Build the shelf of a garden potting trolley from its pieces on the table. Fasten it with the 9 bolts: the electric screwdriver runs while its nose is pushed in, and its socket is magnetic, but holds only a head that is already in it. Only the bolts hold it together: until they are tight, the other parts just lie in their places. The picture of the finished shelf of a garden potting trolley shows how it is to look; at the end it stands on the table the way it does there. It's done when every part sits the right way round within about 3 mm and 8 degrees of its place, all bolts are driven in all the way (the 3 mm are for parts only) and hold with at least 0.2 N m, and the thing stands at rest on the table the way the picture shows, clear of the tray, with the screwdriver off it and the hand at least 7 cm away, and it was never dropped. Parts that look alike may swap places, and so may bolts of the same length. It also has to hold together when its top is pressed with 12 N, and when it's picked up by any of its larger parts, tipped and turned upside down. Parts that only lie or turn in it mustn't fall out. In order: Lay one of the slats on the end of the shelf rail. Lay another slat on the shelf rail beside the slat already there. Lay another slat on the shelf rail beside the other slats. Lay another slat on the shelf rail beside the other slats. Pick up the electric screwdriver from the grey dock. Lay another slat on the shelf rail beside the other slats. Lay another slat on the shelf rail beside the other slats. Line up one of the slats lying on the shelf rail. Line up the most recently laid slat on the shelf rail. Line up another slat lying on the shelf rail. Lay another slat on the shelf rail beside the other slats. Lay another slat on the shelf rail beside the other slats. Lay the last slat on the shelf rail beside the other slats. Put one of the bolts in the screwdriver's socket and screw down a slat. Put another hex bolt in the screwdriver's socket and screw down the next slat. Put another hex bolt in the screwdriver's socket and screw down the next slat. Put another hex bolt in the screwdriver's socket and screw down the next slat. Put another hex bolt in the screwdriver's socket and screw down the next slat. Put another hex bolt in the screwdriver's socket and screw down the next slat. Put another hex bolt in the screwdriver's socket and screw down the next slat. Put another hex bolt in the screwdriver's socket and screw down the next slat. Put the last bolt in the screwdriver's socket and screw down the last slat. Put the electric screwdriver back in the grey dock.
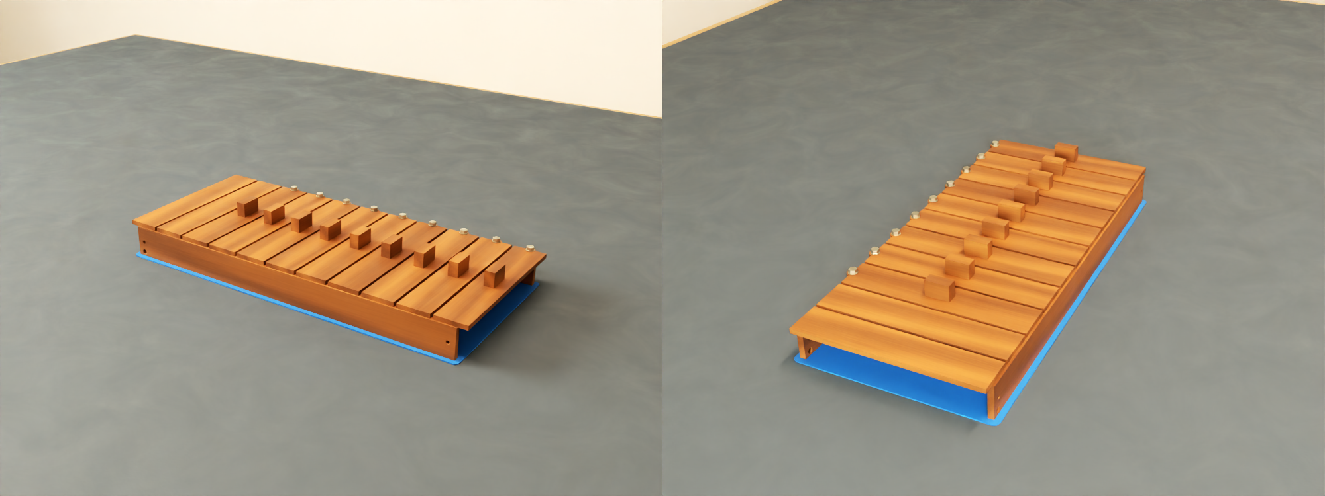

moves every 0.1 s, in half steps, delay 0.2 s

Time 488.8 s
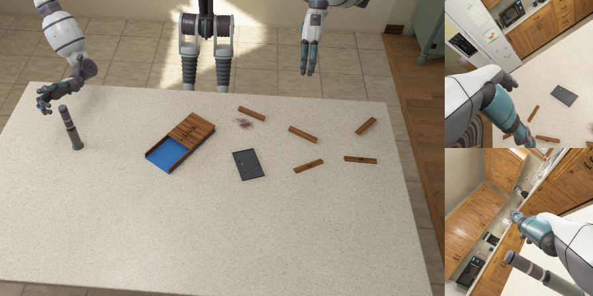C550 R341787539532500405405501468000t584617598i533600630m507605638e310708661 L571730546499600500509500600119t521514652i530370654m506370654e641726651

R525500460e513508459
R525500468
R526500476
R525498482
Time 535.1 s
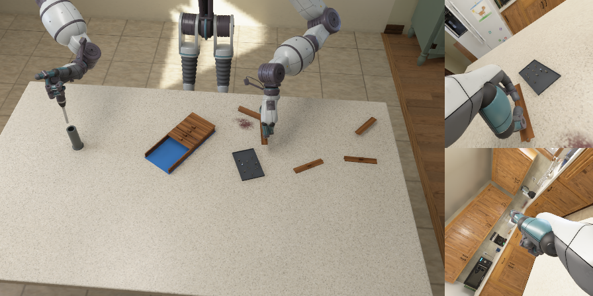C550 R357752520532500405405500468000t585617598i531556592m507555589e310698658 L542824540500600499498501600004t524460633i527427635m508445579e614771658

L447496492500538502500
L447498494500538502500
L445498495500538502500
L445496495500536504500
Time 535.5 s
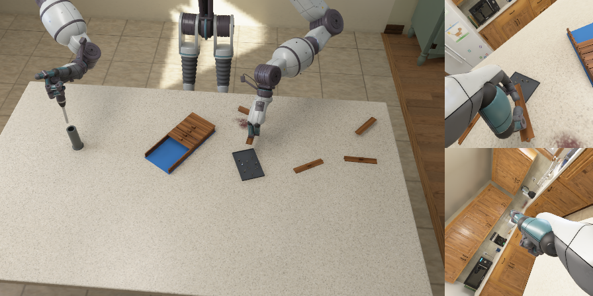C550 R357751520532500405405500468000t585617598i531556592m507555589e310698658 L530823539500600498525502597004t524460633i527427635m508445579e615768650

L447498492500536504500
L447498492500538502500
L445498495500538502500
L445498495500536502500
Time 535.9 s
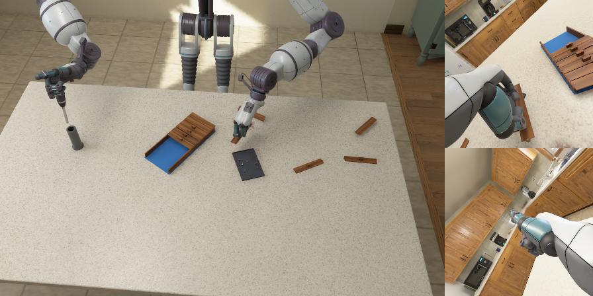C550 R357752520532500405405500468000t585617598i531556592m507555589e310698658 L518823538499600498551502586004t524460633i527427635m508445579e614766642

L445498495500536502500
L445496493500538502500
L445496493500538502500
L445498493500536500500
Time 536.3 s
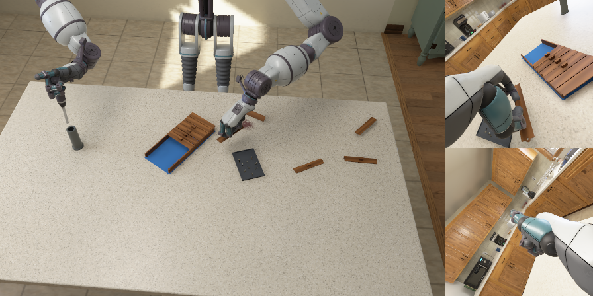C550 R357752520532500405405500468000t585617598i531556592m507555589e310698658 L506822537498600498573503569004t524460633i527427635m508445579e610765632

L445498493500536500500
L445496493500536502500
Rm500500496 L447496492500536502500
L447496494500538500500
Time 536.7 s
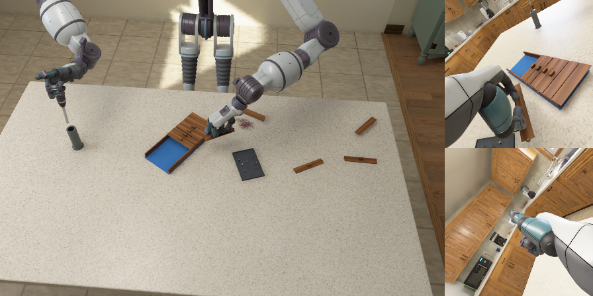C550 R357752520532500405405500468000t585617598i531556592m507555589e310698658 L494822536498600498589503546004t524460633i527427635m508445579e603764622

Ri500499496 L445496495500538500500
L447496494500536500500
L447498494500536500500
L445496493500536500500
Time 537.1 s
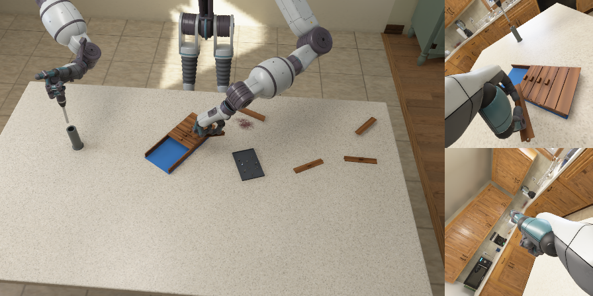C550 R357751520532500405405500468000t585617598i531556591m507555588e310698658 L482821534497600499598503519004t524460633i527427635m508445579e594764611

Rm500500496 L445496493500536500500
L445496493500536500500
L445498495500536500500
L445496495500536500500
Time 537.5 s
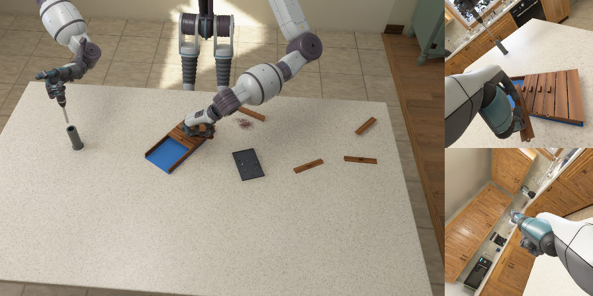C550 R357752520532500405405500468000t585617598i531555591m507555588e310698658 L470820533497600499600503491004t524460633i527427635m508445579e582764601

Rm500500496 L447496494500536500500
L447496494500536500500
L451502494500534500500
L459514495500526500500
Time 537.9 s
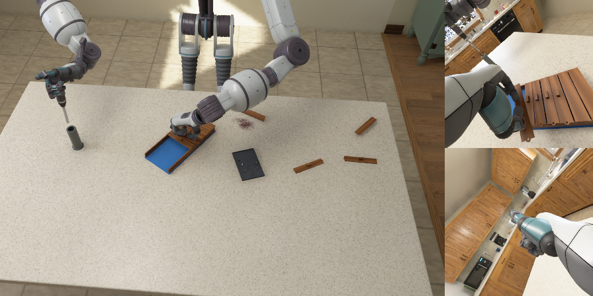C550 R357751520532500405405500468000t585617598i531555591m507554588e310698658 L458820532496600500593504464004t524460633i527427635m508445579e567763592

L474526496498518498500
L488536499e473500494
L496538500500502500500
L500532502
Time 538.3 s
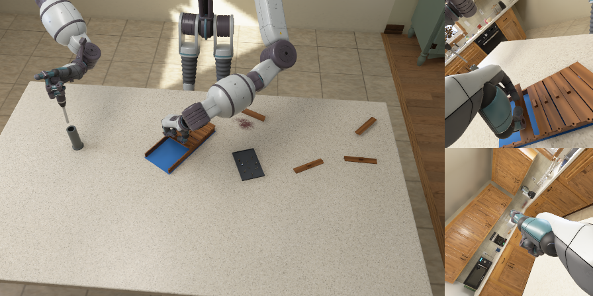C550 R356752520532500405405500468000t585617598i531555591m507554588e310698658 L450823531496600500584504445004t524460633i527427635m508445579e554762587

L500522502500500500500
hold
hold
hold
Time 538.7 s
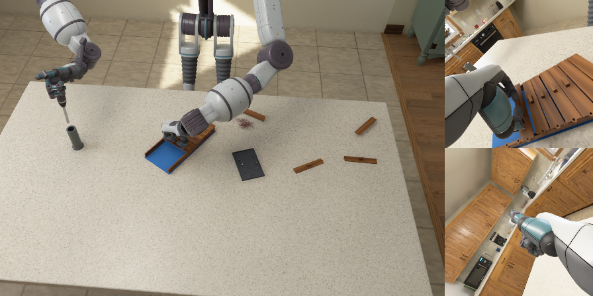C550 R357752520532500405405500468000t585617598i531555591m507554588e310698658 L449830531496600500583504445004t524460633i527427635m508445579e551763587

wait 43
Lt501495498
hold
hold
hold
hold
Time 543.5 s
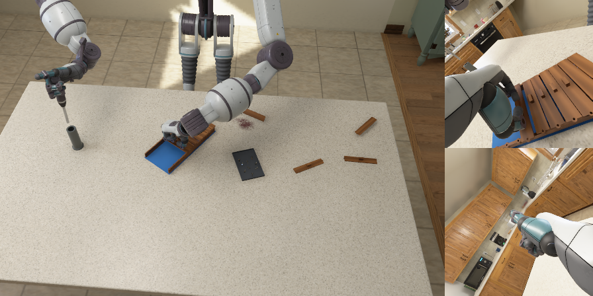C550 R357752520532500405405500468000t585617598i531555591m507554588e310698658 L449830531496600500583503445004t524460633i527427635m508445579e551763587

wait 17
L500500502
L498502504498500498500
L497504506498502498500
L497504506500502498500
L499506506
L498508502
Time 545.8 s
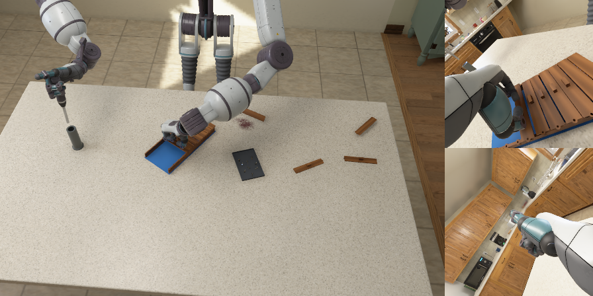C550 R357752520532500405405500468000t585617598i531555591m507554588e310698658 L449830531497600499583502444004t524460633i527427635m508445579e551763587

L500508502
L500508500
L500506500
hold
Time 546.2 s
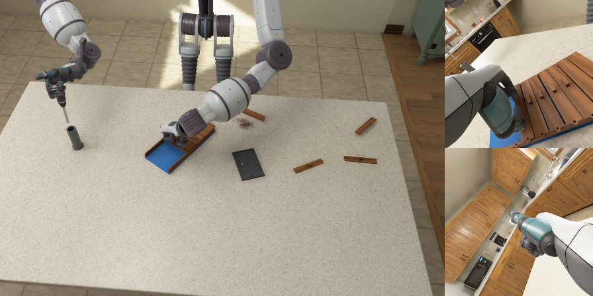C550 R357752520532500405405500468000t585617598i531555591m507554588e310698658 L448832532498600500583502444004t524460633i527427635m508445579e551763588

L500502500
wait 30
Li501506498
hold
hold
hold
hold
hold
hold
hold
hold
hold
hold
hold
hold
hold
hold
hold
hold
hold
hold
hold
Lt501496499i501504498
Lt500499499i500502499
Lt500501500i499500500
Li500499500
Lt500501500i500499500
Lt500501500i500499500
Lt500503500i500497500
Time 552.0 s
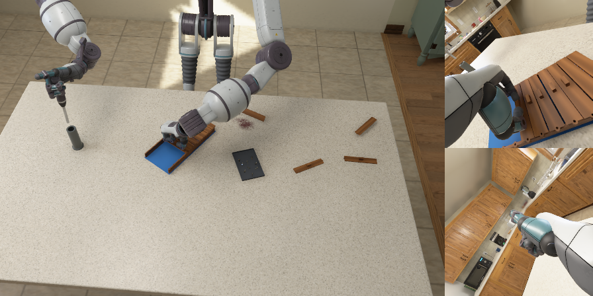C550 R357751520532500405405500468000t585617598i531555591m507554588e310698658 L448833532497600500583502444007t524462633i527426635m508445579e550764588

Lt500507501i499491500m500501503
Lt500507501i498487500m500500507
Lt500503500i498488500m500502509
Lt500501500i498492500m500501509
L500496500t500499500i499497500m500500507
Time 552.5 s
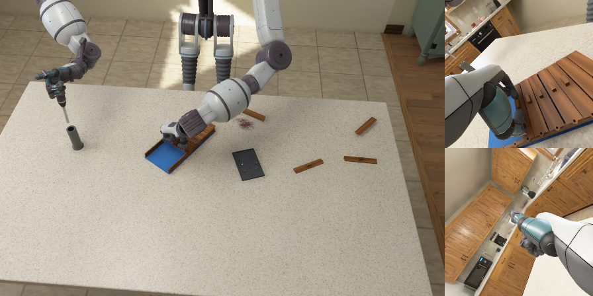C550 R357751520532500405405500468000t585617598i531555591m507554588e310698658 L448833532497600500583502444018t524469633i526416635m508445584e550764588

L500488500i500501500
L500476500t501497499i501505499m500499500
L500466502t501495499i501507499m500500496
L500466502
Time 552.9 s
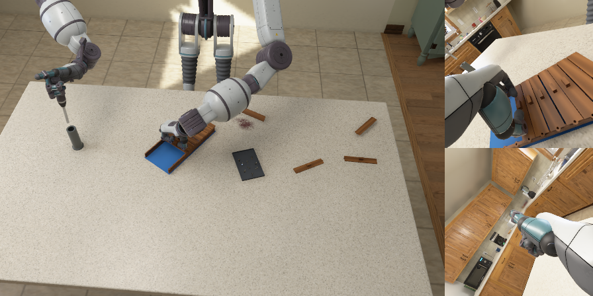C550 R357752520532500405405500468000t585617598i531555591m507554588e310698658 L448831532498600499583502444019t524468633i525412635m508446592e551763588

L500474500t500497499m500500496
L500484500500500500500t500498499i500502500m500500496
Lt499504501i499498502m500500505
hold
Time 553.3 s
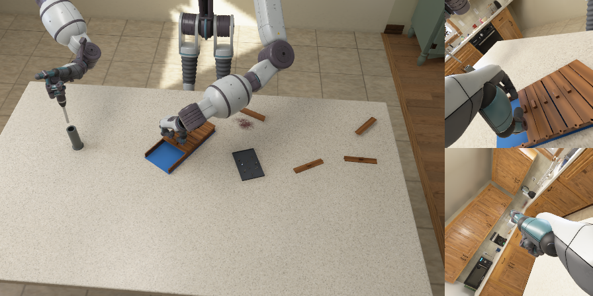C550 R357751521532500405405500468000t585617598i531555591m507554588e310698658 L448825532497600499583502444011t525463632i526418634m508446587e552762587

hold
Li500499500
hold
hold
hold
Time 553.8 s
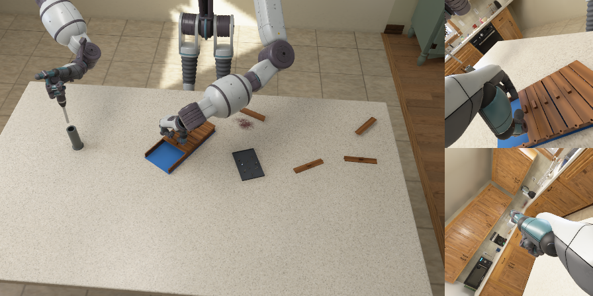C550 R357752520532500405405500468000t585617598i531555591m507554588e310698658 L448824532498600499583502444016t524467633i526416635m508446593e553761586

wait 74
L504484502
L513462507
L540462519502500498500e548488502
L571484536506498496500
L588502547508498495500
